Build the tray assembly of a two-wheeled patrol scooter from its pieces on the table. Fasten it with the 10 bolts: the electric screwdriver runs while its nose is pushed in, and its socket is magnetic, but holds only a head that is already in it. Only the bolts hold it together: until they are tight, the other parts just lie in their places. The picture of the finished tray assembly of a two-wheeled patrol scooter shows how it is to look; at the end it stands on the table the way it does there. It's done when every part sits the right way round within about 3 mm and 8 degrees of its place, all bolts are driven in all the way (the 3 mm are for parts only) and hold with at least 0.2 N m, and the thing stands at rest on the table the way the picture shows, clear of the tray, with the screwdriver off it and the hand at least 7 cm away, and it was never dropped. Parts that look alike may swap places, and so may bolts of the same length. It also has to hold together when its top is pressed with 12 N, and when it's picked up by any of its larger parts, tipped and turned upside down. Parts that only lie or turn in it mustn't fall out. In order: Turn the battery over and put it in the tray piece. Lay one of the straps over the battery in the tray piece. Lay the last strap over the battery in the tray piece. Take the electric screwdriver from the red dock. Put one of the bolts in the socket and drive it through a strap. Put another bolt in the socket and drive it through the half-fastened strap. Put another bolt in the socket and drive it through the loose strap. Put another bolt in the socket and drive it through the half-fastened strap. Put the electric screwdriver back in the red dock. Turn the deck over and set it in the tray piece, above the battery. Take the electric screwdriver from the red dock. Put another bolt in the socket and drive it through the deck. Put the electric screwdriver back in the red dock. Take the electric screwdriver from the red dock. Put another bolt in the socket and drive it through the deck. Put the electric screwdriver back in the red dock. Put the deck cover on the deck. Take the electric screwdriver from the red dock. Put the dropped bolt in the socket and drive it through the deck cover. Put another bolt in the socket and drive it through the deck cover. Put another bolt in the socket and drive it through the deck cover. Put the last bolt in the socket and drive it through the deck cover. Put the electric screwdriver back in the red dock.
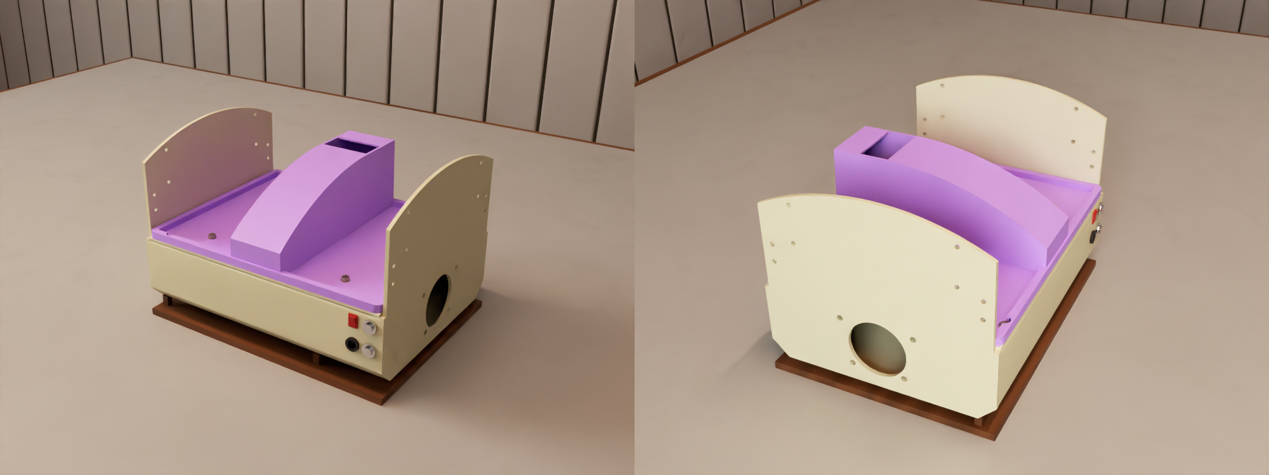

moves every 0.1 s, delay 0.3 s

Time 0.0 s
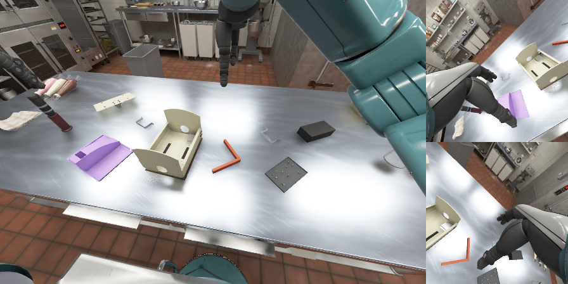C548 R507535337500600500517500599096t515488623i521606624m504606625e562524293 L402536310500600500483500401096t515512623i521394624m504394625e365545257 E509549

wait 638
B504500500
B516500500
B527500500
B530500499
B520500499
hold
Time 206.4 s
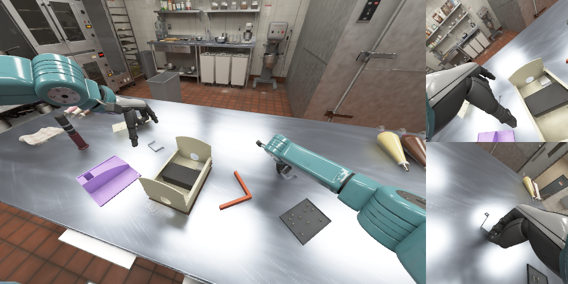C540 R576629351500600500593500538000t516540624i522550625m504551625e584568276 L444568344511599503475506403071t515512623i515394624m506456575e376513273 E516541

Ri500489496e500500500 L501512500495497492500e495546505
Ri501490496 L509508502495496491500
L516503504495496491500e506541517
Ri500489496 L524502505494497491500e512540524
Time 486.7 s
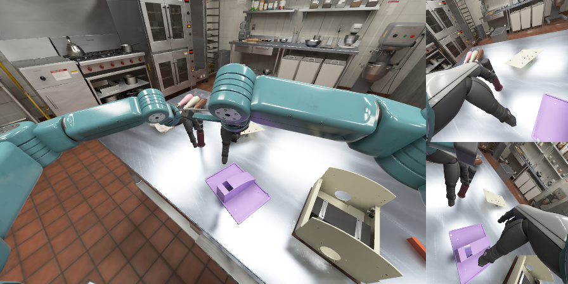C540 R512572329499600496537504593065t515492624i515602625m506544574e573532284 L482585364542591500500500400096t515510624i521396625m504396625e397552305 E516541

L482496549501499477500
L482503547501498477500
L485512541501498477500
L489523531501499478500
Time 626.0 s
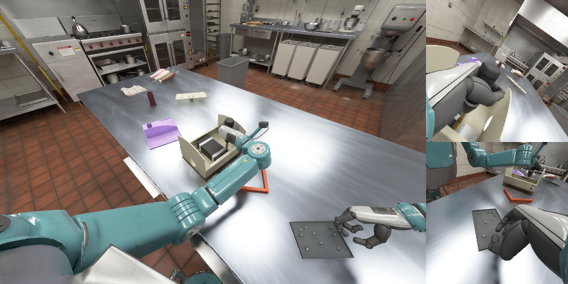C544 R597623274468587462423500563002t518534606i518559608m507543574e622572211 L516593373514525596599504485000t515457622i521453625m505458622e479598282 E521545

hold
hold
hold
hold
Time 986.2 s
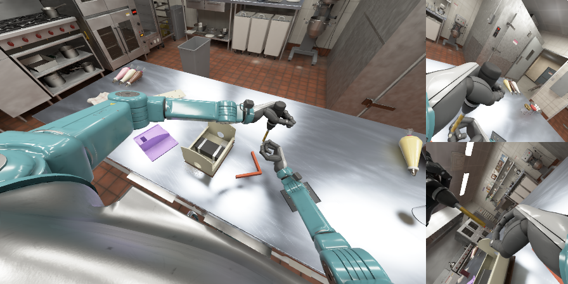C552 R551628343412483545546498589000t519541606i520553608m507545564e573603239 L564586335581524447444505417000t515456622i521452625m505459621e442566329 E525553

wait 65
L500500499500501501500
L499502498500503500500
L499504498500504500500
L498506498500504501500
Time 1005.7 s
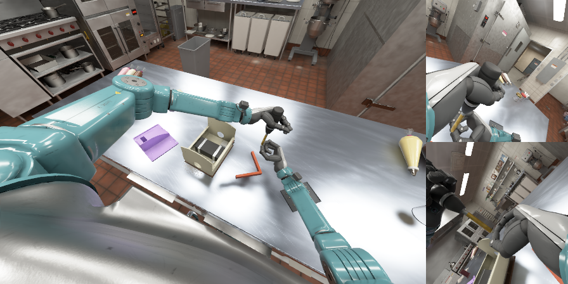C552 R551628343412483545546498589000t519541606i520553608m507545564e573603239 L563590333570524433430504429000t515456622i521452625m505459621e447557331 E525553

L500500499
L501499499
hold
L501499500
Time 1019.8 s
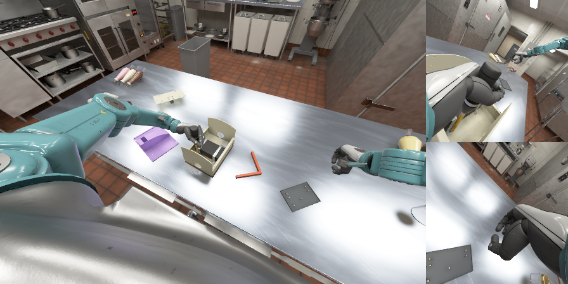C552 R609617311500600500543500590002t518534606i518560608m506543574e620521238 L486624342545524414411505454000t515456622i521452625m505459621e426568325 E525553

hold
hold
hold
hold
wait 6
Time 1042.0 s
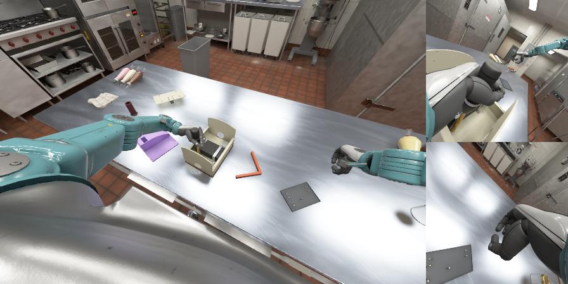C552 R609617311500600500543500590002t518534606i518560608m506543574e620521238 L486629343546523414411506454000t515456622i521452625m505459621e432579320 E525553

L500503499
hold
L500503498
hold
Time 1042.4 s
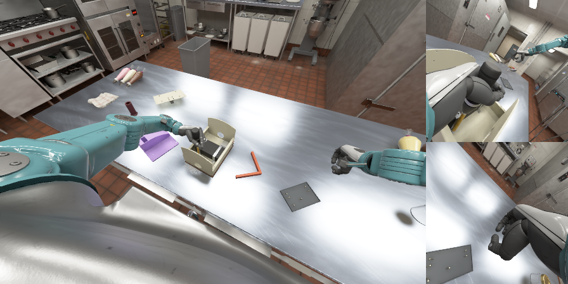C552 R609617311500600500543500590002t518534606i518560608m506543574e620521238 L486630343545524414411506455000t515456622i521452625m505459621e433580321 E525553

L499503498499501500500
hold
L500503498
hold
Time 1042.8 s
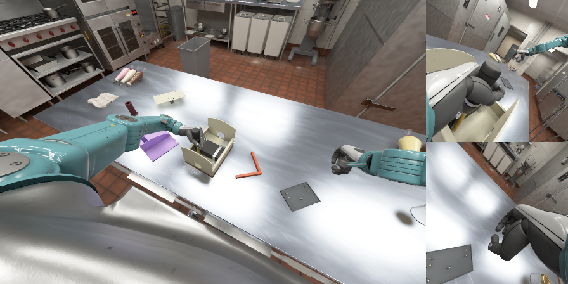C552 R609617311500600500543500590002t518534606i518560608m506543574e620521238 L486630343545524414411506455000t515456622i521452625m505459621e434580321 E525553

hold
L499502498499501499500
hold
L500503498
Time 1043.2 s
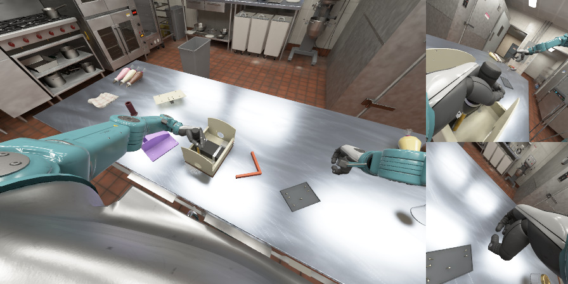C552 R609617311500600500543500590002t518534606i518560608m506543574e620521238 L486631343544525414411506456000t515456622i521452625m505459621e435580320 E525553

hold
Li496535476
L500502497498501500500
hold
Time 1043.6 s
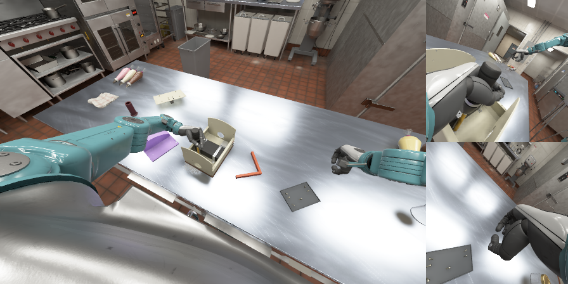C552 R609617311500600500543500590002t518534606i518560608m506543574e620521238 L486631344544525414410506456000t515456622i521452625m505459621e438581320 E525553

L500502497
hold
hold
hold
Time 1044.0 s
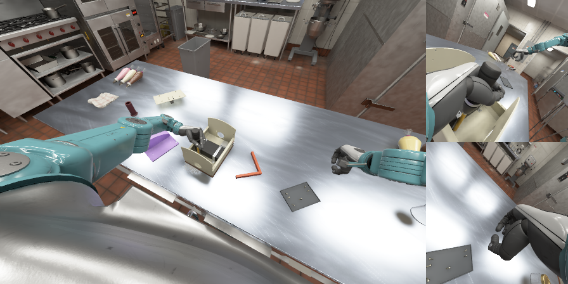C552 R609617311500600500543500590002t518534606i518560608m506543574e620521238 L486631344543524413410506457000t515456622i521452625m505459621e440582320 E525553

hold
hold
hold
Le499505497
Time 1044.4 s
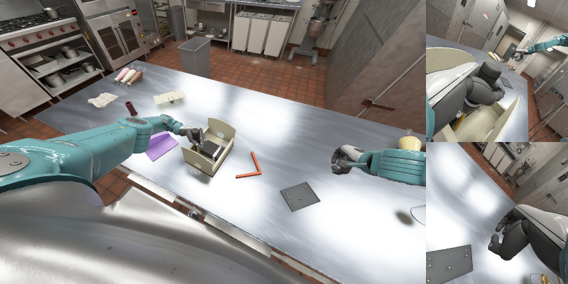C552 R609617311500600500543500590002t518534606i518560608m506543574e620521238 L486631343543524413410506457000t515456622i521452625m505459621e440582320 E525553

hold
hold
hold
L500500501500500500500
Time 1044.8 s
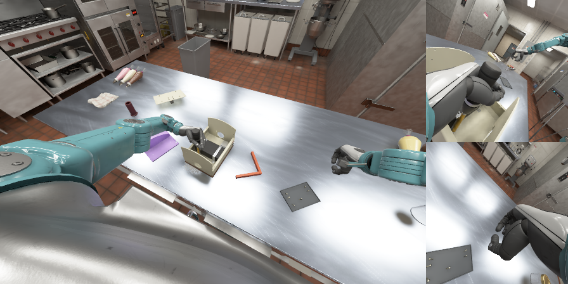C552 R609617311500600500543500590002t518534606i518560608m506543574e620521238 L486631343543524413410506457000t515456622i521452625m505459621e440582320 E525553

hold
L500500499500500500500
hold
hold
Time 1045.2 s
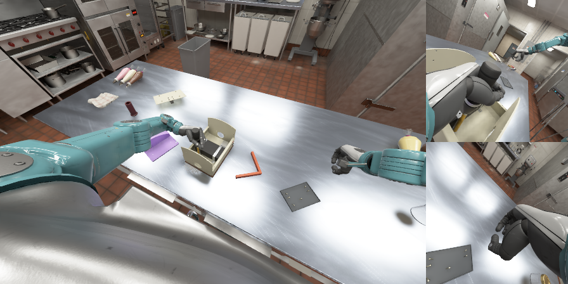C552 R609617311500600500543500590002t518534606i518560608m506543574e620521238 L486631344544525414410506456000t515456622i521452625m505459621e439582319 E525553

hold
hold
hold
L499499499
L499496500
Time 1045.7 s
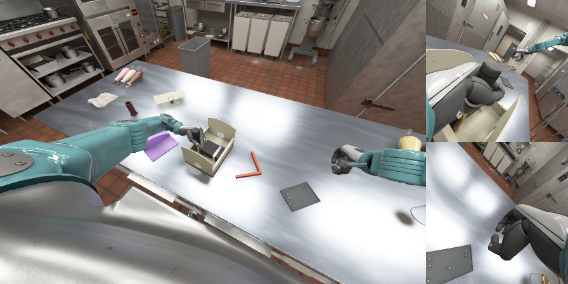C552 R609617311500600500543500590002t518534606i518560608m506543574e620521238 L486631344544525414410506457000t515456622i521452625m505459621e437582319 E525553

L498492500
L499487500
L498487498
L498487497
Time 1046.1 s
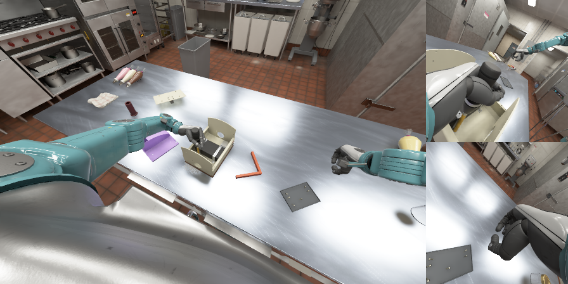C552 R609617311500600500543500590002t518534606i518560608m506543574e620521238 L486630343543525413410506457000t515456622i521452625m505459621e434582319 E525553

L499490497
hold
hold
L500499501
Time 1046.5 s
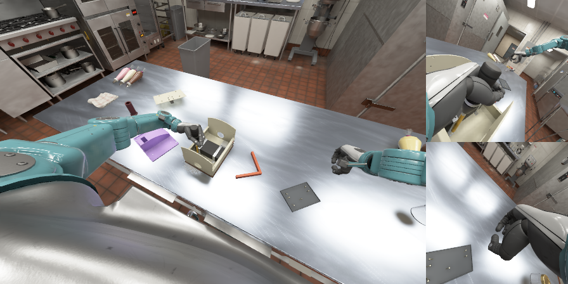C552 R609617311500600500543500590002t518534606i518560608m506543574e620521238 L485624342543524413410506457000t515456622i521452625m505459621e425579319 E525553

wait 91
L500497500
L500489500
L499478500
L498467500
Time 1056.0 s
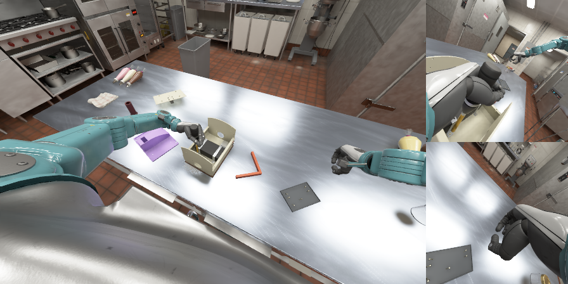C552 R609617311500600500543500590002t518534606i518560608m506543574e620521238 L485624342544524413410506456000t515456622i521452625m505459621e423578319 E525553

L498459500
L499456500
L501456500
L500456500
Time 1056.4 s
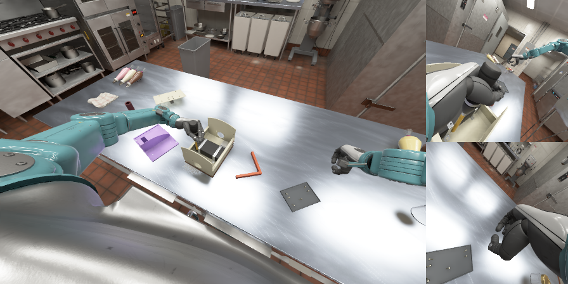C552 R609617311500600500543500590002t518534606i518560608m506543574e620521238 L485615342543524413410506457000t515456622i521452625m505459621e416573319 E525553

L499459500
L500469501
L501481501
L501491501
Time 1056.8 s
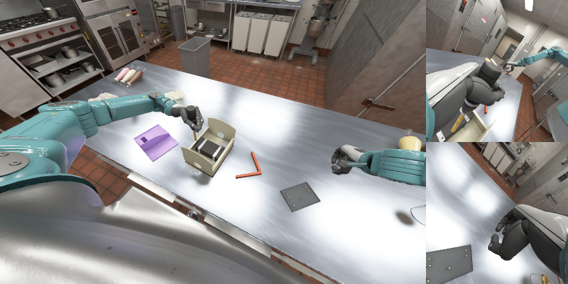C552 R609617311500600500543500590002t518534606i518560608m506543574e620521238 L485596342543524413410506457000t515456622i521452625m505459621e406564318 E525553

hold
L500500500500500500500
hold
hold
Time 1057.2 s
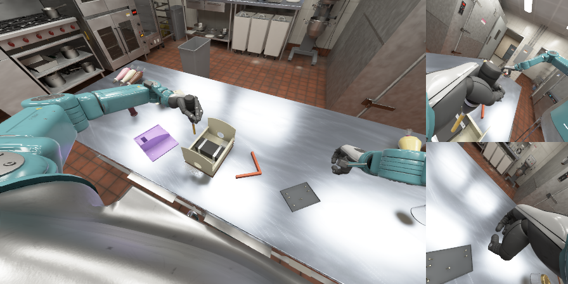C552 R609617311500600500543500590002t518534606i518560608m506543574e620521238 L485587342544524413410506456000t515456622i521452625m505459621e404560318 E525553

hold
hold
L499499500
hold
L500499500
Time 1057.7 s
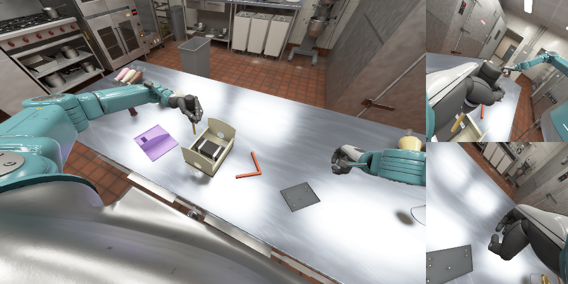C552 R609617311500600500543500590002t518534606i518560608m506543574e620521238 L485587342544524413410506456000t515456622i521452625m505459621e404560318 E525553

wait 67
Li496535476
hold
hold
hold
hold
hold
hold
hold
hold
hold
hold
L500496500
L500491501
L500491501
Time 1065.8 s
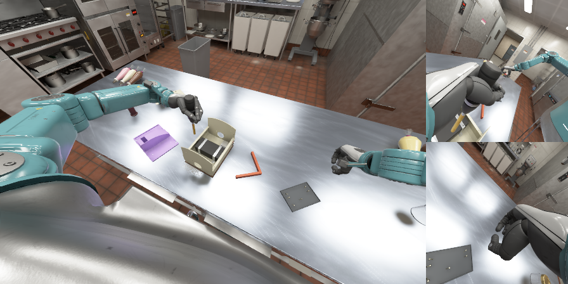C552 R609617311500600500543500590002t518534606i518560608m506543574e620521238 L485587342544524413410506456000t515456622i521452625m505459621e404560318 E525553

hold
hold
hold
hold
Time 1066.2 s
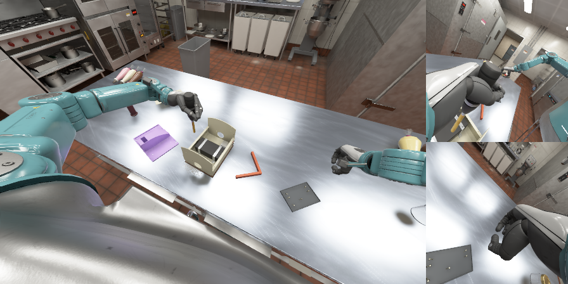C552 R609617311500600500543500590002t518534606i518560608m506543574e620521238 L485585343544524413410506456000t515456622i521452625m505459621e403559318 E525553

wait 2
B500502500
B499508500
L500500500 B498517500
B497526500
B496535500
B495543500
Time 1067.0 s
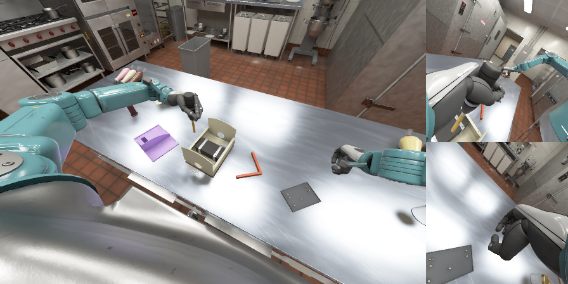C552 R609618311500600500543500590002t518534606i518560608m506543574e619521238 L485585343544524413410506456000t515456622i521452625m505459621e403559318 E525553

B494549500
B493554499
B493559499
B493563500
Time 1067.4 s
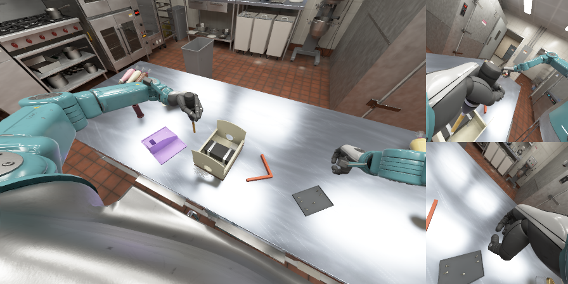C552 R609617311500600500543500590002t518534606i518560608m506543574e620521238 L485585343544524413410506456000t515456622i521452625m505459621e403560318 E525553

B492566500
B492567500
B492567499
B492566499
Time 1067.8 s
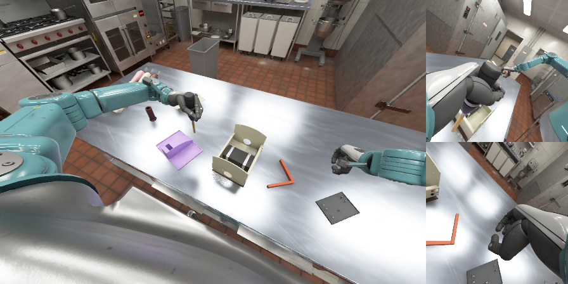C552 R609617311500600500543500590002t518534606i518560608m506543574e620521238 L485585343544524413410506456000t515456622i521452625m505459621e403559318 E525553

B493564500
B493560500
B493556500
B494550500
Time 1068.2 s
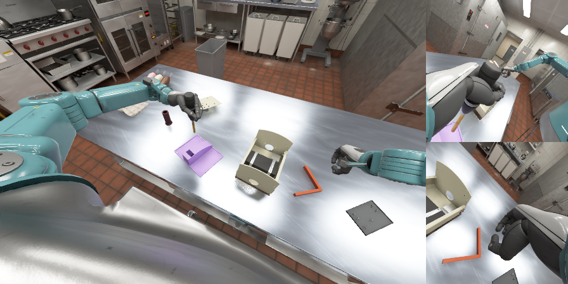C552 R609617311500600500543500590002t518534606i518560608m506543574e620521238 L485585343544524413410506456000t515456622i521452625m505459621e403559318 E525553

B495544500
B496537499
B497529499
B498520500
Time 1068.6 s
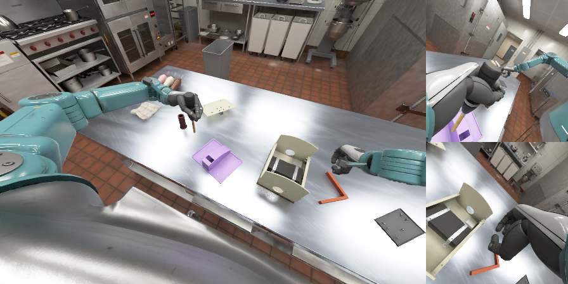C552 R609617311500600500543500590002t518534606i518560608m506543574e620521238 L485585343544524413410506456000t515456622i521452625m505459621e404559318 E525553

B498511500
hold
hold
hold
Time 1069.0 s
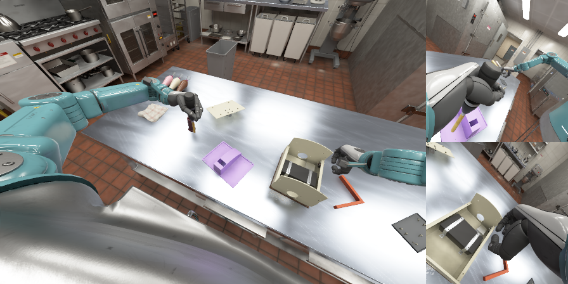C552 R609617311500600500543500590002t518534606i518560608m506543574e621521238 L486585343544524413410506456000t515456622i521452625m505459621e404559318 E525553

hold
hold
hold
hold
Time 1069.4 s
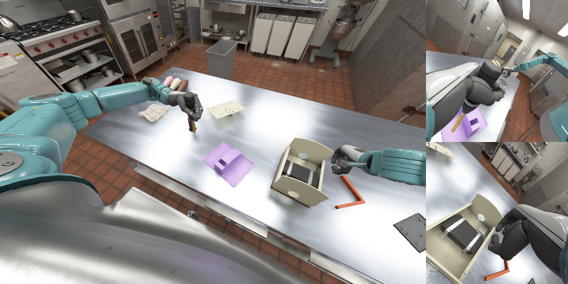C552 R609617311500600500543500590002t518534606i518560608m506543574e620521238 L485585343544524413410506456000t515456622i521452625m505459621e403559318 E525553

hold
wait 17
L499501505501497500500
L498502512501493500500
L496505519500488500500
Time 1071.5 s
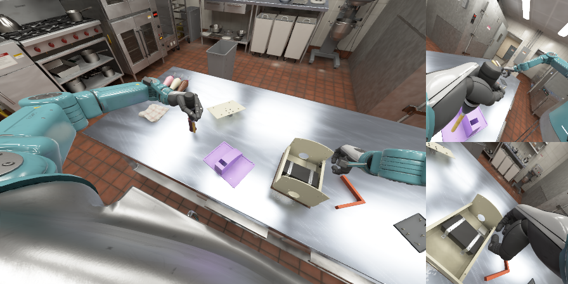C552 R609617311500600500543500590002t518534606i518560608m506543574e620521238 L485585343544524413410506456000t515456622i521452625m505459621e403559318 E525553

L495507523500484500500
L494508526500482500500
L494507527501482500500
L494508528501482501500
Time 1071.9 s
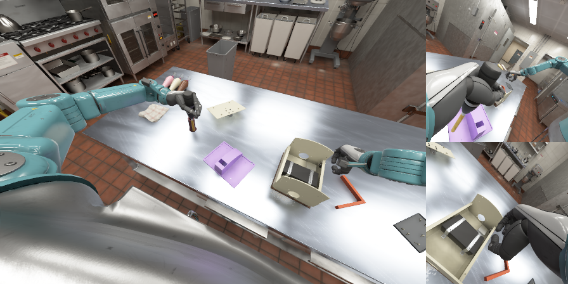C552 R609617311500600500543500590002t518534606i518560608m506543574e620521238 L485587349555523419417506445000t515456622i521452625m505459621e402560317 E525553

L495509529501482501500
L495510529500482500500
L496510530500481500500
L497510529501481500500
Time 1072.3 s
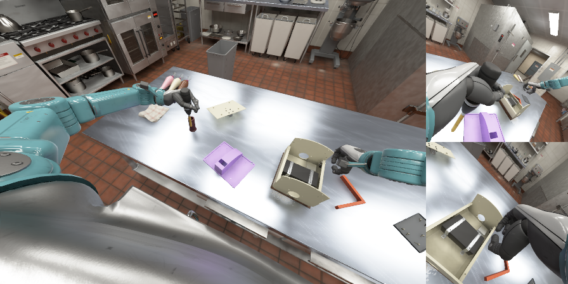C552 R609617311500600500543500590002t518534606i518560608m506543574e620521238 L483590361574524437434506425000t515456622i521452625m505459621e400561315 E525553

L498510528501482500500
L498510529500482500500
L498510530500481501500
L498509529500481501500
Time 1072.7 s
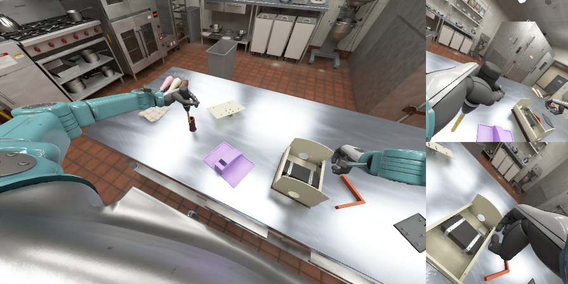C552 R609617311500600500543500590002t518534606i518560608m506543574e620521238 L482595375588523459456506410000t515456622i521452625m505459621e399563313 E525553

L499508527500482500500
L499509526500482500500
L498509527501481501500
L498509527501481501500
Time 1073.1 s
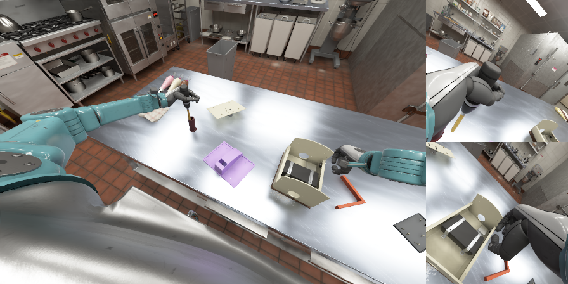C552 R609617311500600500543500590002t518534606i518560608m506543574e620521238 L481599389596523484482506402000t515456622i521452625m505459621e401567313 E525553

L499508526500482500500
L500506522500486500500
L499504516500489500500
L499502510500493501500
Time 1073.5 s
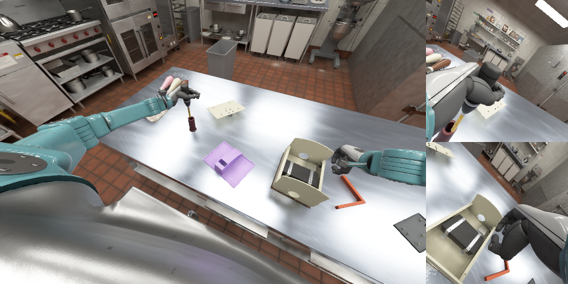C552 R609617311500600500543500590002t518534606i518560608m506543574e620521238 L481603401597523510509506401000t515456622i521452625m505459621e404573312 E525553

hold
hold
hold
hold
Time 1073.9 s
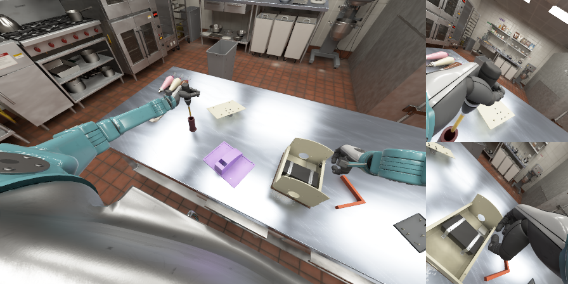C552 R609617311500600500543500590002t518534606i518560608m506543574e620521238 L480605408595523523522506403000t515456622i521452625m505459621e409579311 E525553

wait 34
L500501500
L500510499499500501500
L499520498499500502500
L499529498
L500532500
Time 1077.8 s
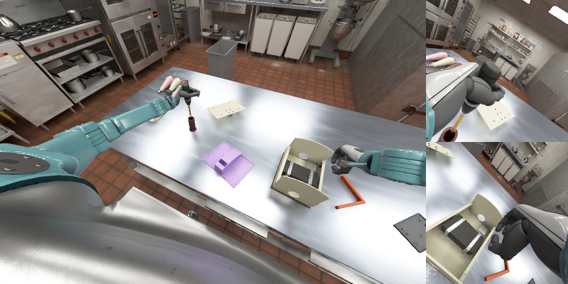C552 R609617311500600500543500590002t518534606i518560608m506543574e620521238 L480605408595523523522506403000t515456622i521452625m505459621e410579311 E525553

L500534500
L500532500
L501527500
L501520500
